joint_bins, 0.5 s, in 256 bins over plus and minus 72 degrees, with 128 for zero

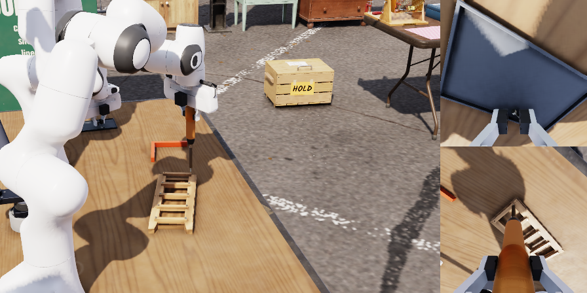R joints 31 25 18 99 -9 56 22, 508 126 242, 1 1 -100, 52 -85 -1, 34. L joints -67 16 6 162 -31 3 -90, 264 640 27, 1 0 -100, 86 51 1, 12. Camera 111 -1511 940, 26 86 -43, 96 -28 2

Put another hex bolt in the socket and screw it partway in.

128 128 128 129 128 127 128 0 134 131 122 127 126 127 131 40
